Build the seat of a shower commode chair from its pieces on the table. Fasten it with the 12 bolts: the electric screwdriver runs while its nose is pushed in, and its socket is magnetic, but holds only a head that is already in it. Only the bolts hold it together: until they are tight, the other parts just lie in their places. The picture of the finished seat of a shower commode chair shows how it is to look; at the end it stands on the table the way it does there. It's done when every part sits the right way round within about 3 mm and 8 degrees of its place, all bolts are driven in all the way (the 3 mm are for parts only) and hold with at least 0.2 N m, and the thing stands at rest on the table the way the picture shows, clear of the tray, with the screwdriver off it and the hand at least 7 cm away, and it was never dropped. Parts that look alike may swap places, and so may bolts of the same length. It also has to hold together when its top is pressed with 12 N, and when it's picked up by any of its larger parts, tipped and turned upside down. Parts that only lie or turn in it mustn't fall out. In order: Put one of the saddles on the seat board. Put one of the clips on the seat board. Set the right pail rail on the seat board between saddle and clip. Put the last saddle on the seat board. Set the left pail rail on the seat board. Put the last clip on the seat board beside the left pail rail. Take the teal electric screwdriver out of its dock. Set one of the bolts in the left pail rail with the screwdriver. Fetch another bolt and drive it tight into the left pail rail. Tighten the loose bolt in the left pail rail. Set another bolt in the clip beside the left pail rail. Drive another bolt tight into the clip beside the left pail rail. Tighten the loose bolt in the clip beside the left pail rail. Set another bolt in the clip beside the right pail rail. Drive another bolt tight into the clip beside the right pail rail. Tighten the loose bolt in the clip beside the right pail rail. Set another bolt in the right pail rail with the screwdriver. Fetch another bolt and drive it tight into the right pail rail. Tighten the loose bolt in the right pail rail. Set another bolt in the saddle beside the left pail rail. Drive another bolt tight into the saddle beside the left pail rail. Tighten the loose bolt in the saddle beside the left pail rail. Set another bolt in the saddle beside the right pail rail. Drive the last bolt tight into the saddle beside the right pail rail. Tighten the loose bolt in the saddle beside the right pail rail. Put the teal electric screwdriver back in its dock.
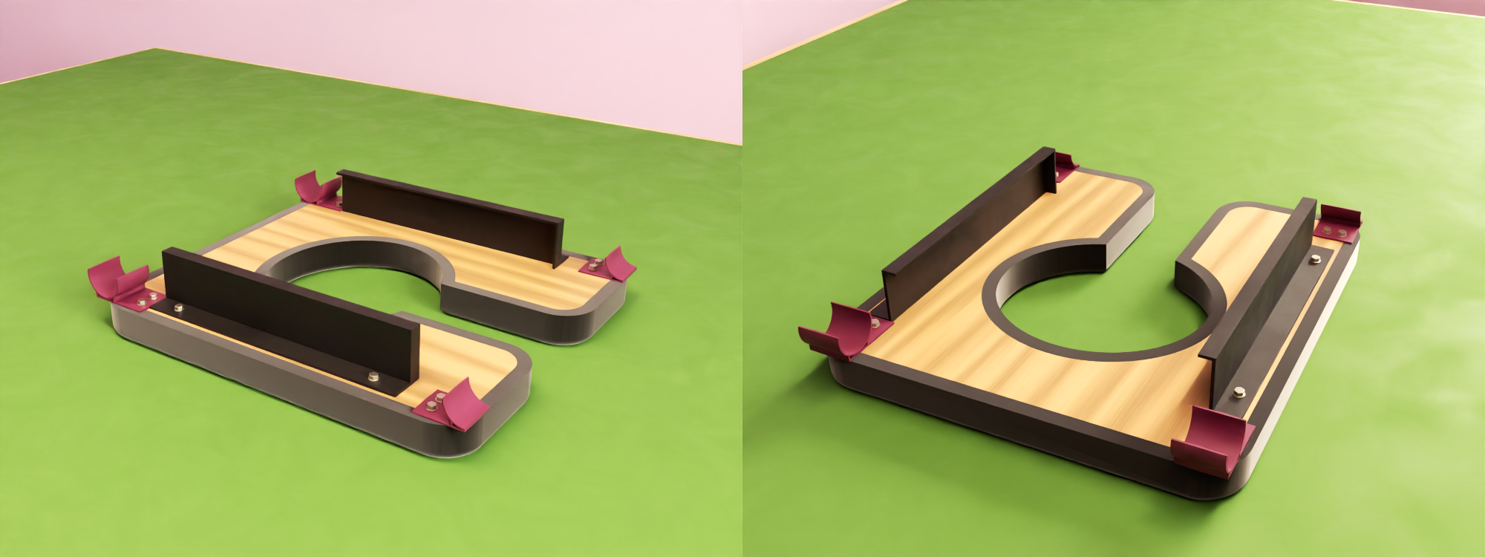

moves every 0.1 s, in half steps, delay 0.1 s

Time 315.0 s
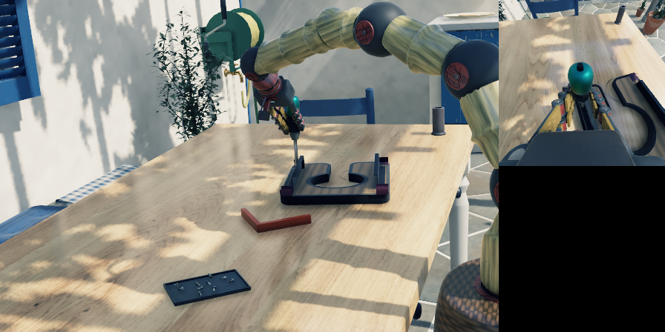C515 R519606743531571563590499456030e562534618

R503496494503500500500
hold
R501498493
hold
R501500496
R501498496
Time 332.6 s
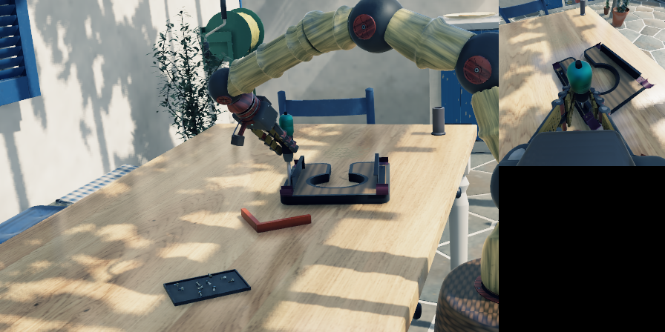C515 R512610702547567557576502435030e557529600

hold
hold
hold
hold
hold
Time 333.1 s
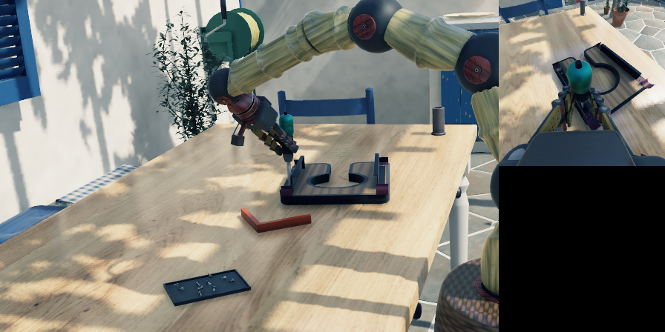C515 R512610702547567557576502435030e557529600

hold
hold
hold
hold
hold
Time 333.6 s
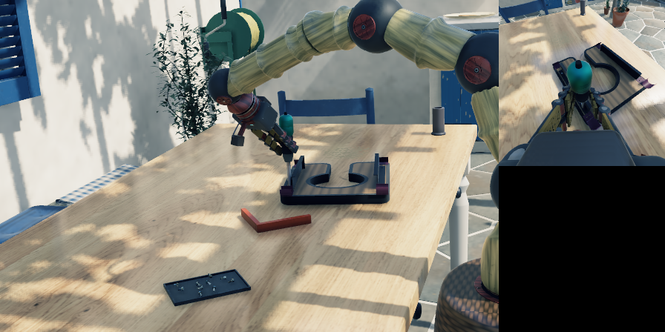C515 R512610702547567557576502435030e557529600

hold
hold
hold
hold
hold
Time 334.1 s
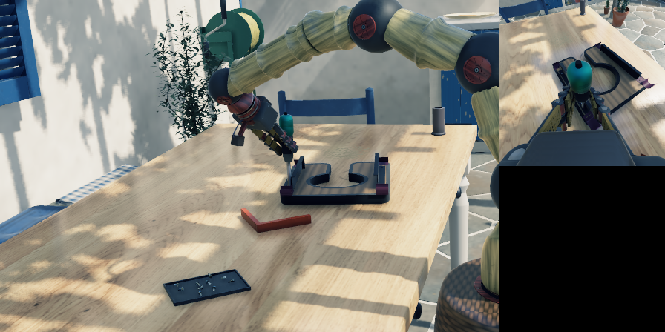C515 R512610702547567557576503435030e557529600

hold
R503506497
R503502497
R503498500496500499500
R502496507490500502500
R503496514483500503500
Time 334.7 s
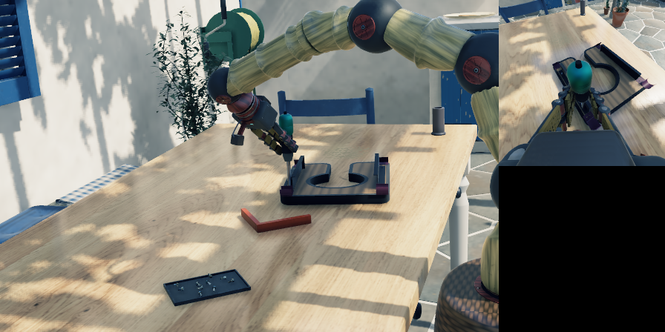C515 R512609702547567557576502435030e557529600

R506500522478500506500
R508502527475500507500
R508502529472498507500
R508504529473498505500
R508504529475500507500
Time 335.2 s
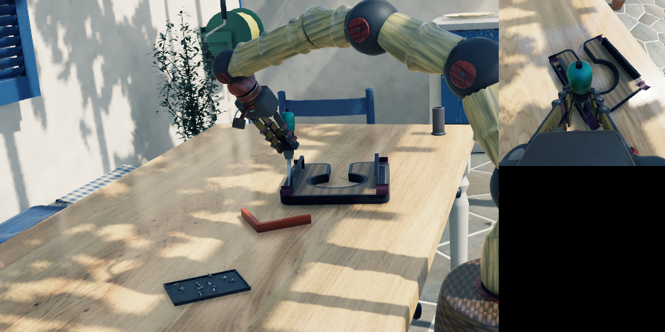C515 R513609708545581539576490435030e556532610

R507500528476500505500
R505496521485498505500
R505490510494498503500
R504486501499500501500
R503486497
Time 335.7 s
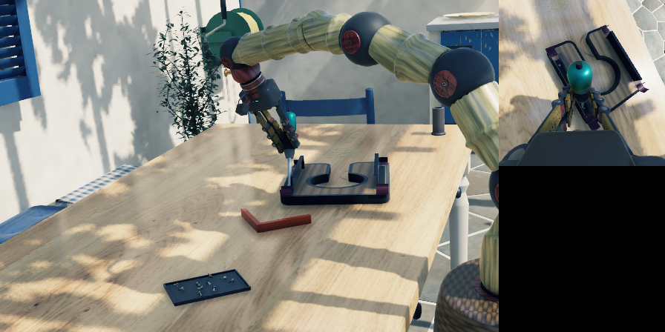C515 R514611715541588523577480439030e555538620

hold
hold
hold
hold
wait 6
R501490496
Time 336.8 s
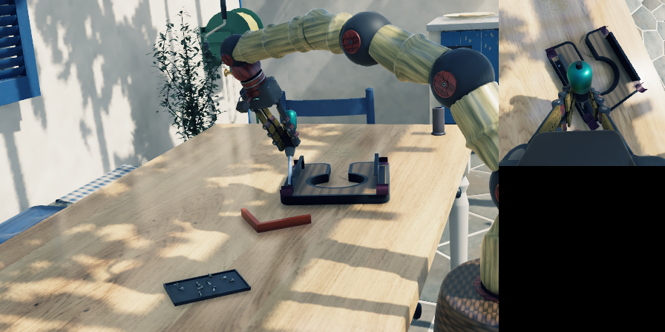C515 R514609715541589522576480439030e555538621

R501482496
R501468496
R501454493501500501500
R502444480500502506500
R503442462502502510500
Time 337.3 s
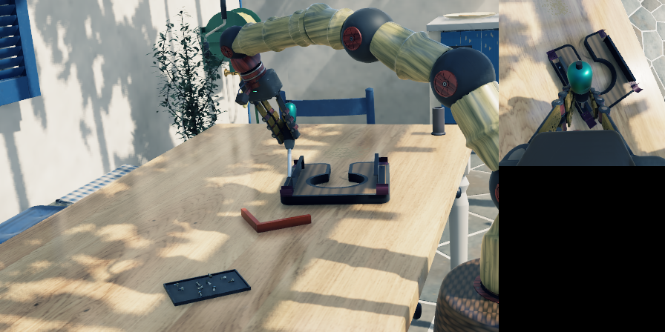C515 R514603714540589522577481438030e556536620

R504448440502504513500
R500458421501506517500
R495474408499506518500
R495486403499506518500
R494494401498508517500
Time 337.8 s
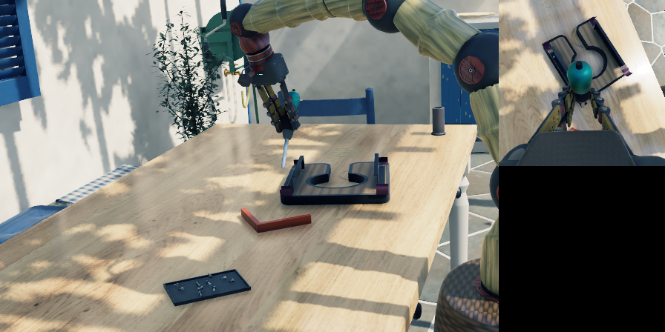C515 R514594693527594522576494435030e568518602

R492496400496508516500
R492498397495508514500
R492500397495510514500
R494504396495510514500
R494506396495510514500
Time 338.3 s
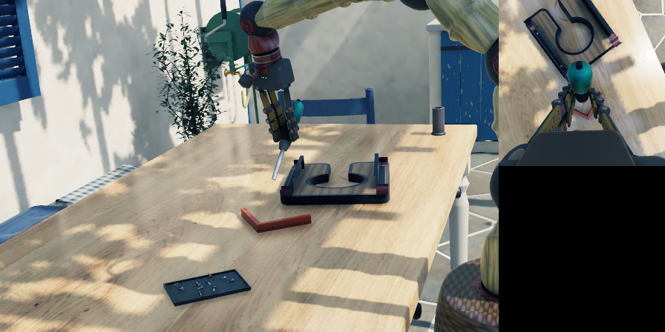C515 R512595669516597519571502429030e577510589

R489508397495510514500
R487510400493510513500
R487512400492512512500
R489514397492512512500
R492514397492512512500
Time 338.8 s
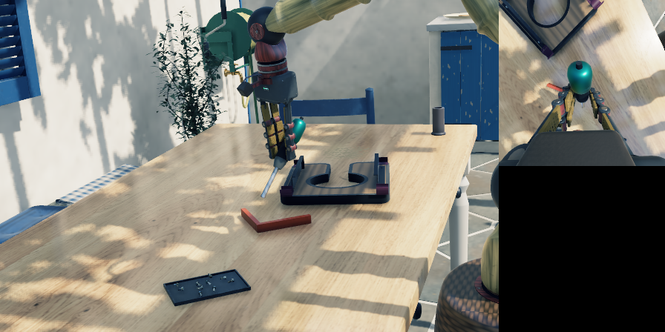C515 R509599642506599513563507423030e586505575

R492516400492512512500e529502466
R491518401492512512500
R491520401490514510500
R488520401490514510500
R488526401489514509500
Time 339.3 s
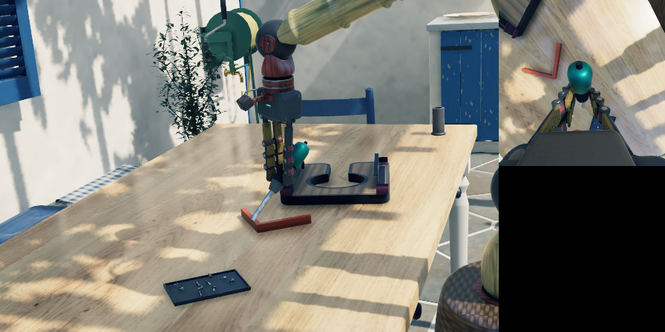C515 R506605616497600507553508415030e596504565

R490530403488516510500
R488532404488518510500
R491536413488518510500
R495544427489516509500
R497546448490514507500
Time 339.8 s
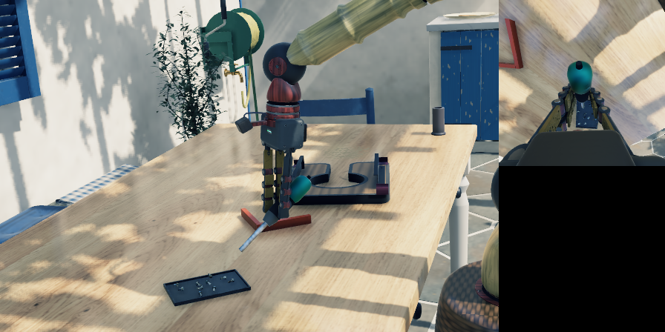C515 R503615591489599499539504408030e601505560

R498538470493510504500
R498526487494506503500
R500512497
R503504500
hold
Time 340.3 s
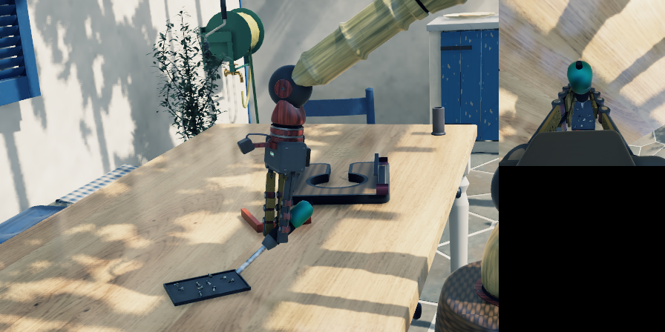C515 R502623585486599495533500405030e600506560

hold
hold
hold
R501500501
hold
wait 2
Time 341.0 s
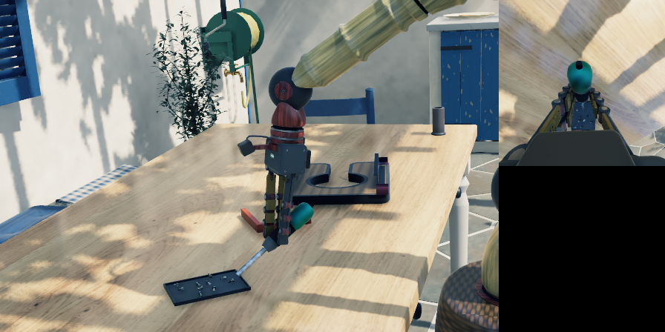C515 R502624585486599495533500405030e600506560

R504494501
hold
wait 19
R500494503501498499500
R496490504504494496500
R490484507505486491500
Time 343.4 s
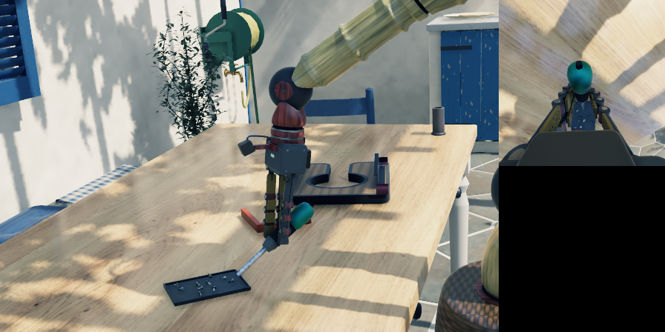C515 R502624585486599496533501406030e600506560

R482476508512474484500
R472468509518464478500
R465464505523456475500
R460464501526452472500
R459464497530452471500
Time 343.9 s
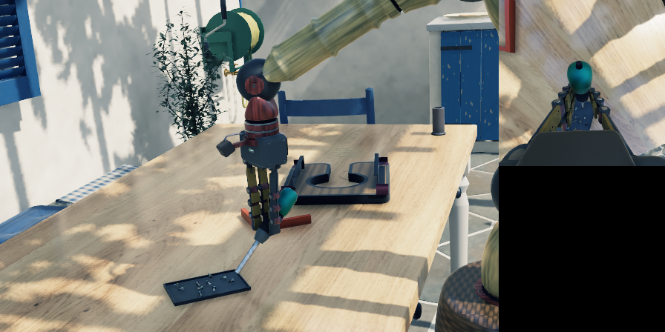C515 R495617587504599509560505421030e584507561

R459466492533454471500
R458468483536454473500
R461474474539456473500
R463478466540458475500
R468486464540460477500
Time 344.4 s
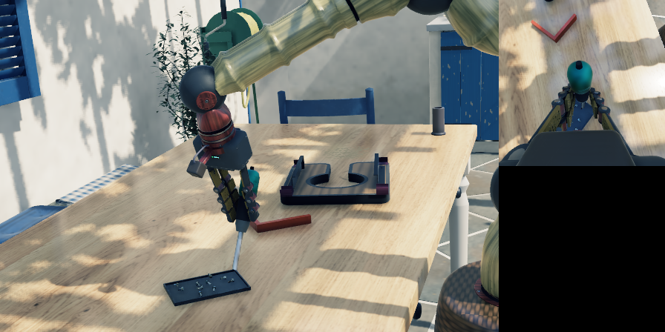C515 R484611584518589541587506451030e570510555

R476492467536466482500
R485498472529472486500
R491506481521482492500
R497510489513490495500
R500508494506496497500
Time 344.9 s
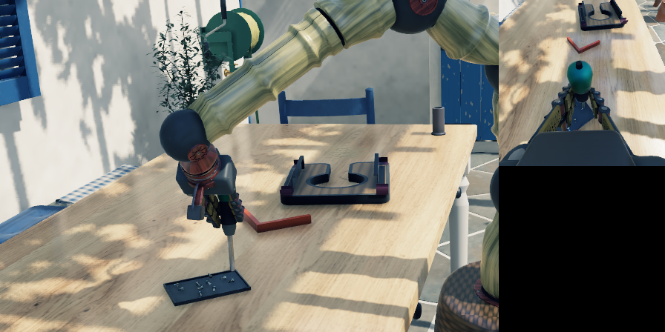C515 R478610575515570570598502478030e561516545

R501504499
hold
hold
hold
hold
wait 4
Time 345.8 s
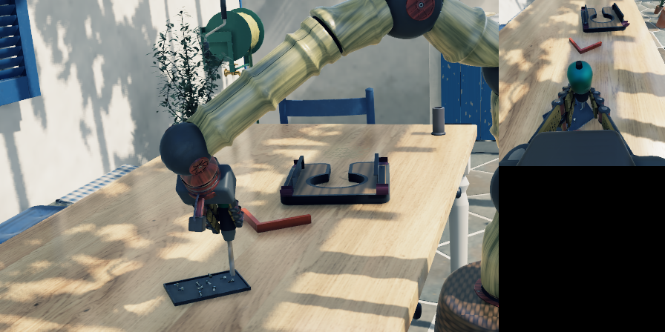C515 R477612574514568572598501480030e559517544

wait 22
R503500500
R503506500
R503508500
R503506500499500501500
R503504500
R501502501
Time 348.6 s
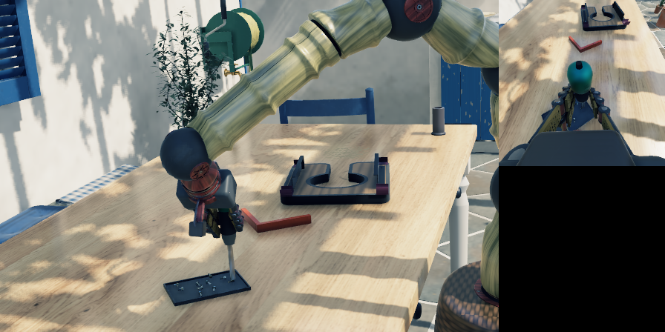C515 R477614574514568572598501480030e559518544

R496502499
R491500495
R487500493
R486500492
R486500492
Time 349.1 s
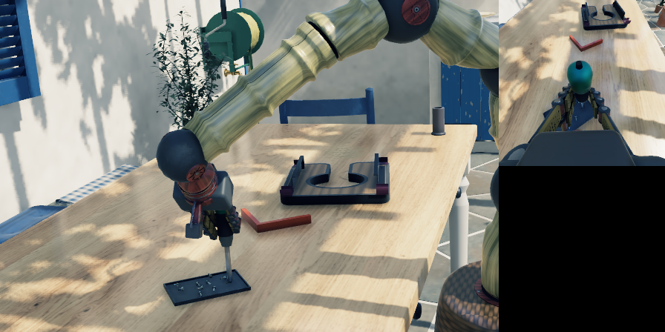C515 R475614573514568572598501480030e556519543

R486500492
R486500492499502501500
R486500492
R486500492
R487500491
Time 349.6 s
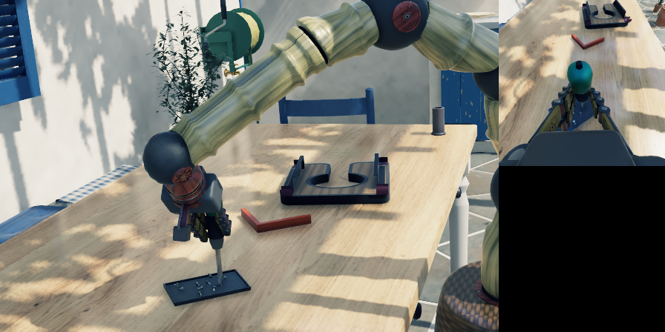C515 R471615571515568572598501478030e553521542

R487500491
R487500491
R486500492499502501500
R487500493
R487500493
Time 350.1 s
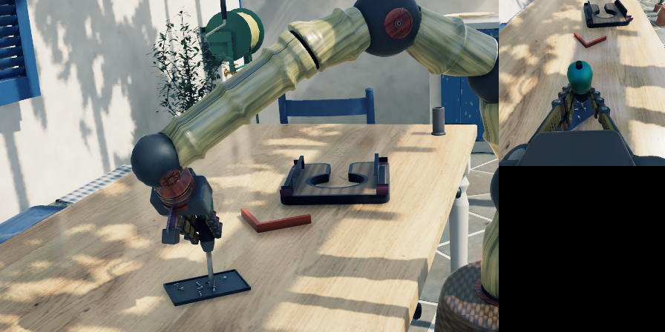C515 R467614569516568572598501478030e549524541

R488500492
R487500491
R487500491
R486500492
R487500493
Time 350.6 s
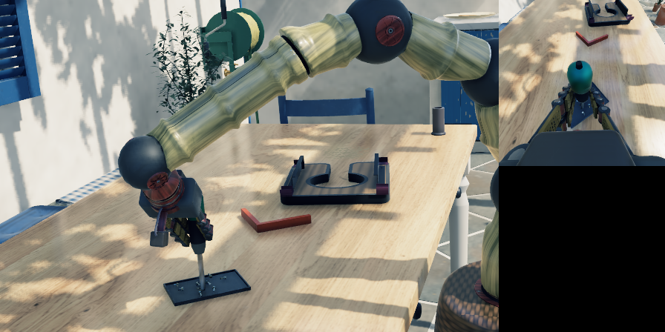C515 R463614566516568572597501478030e546526539

R486500492
R486500492
R490498496
R496496499
R501490501497500503500
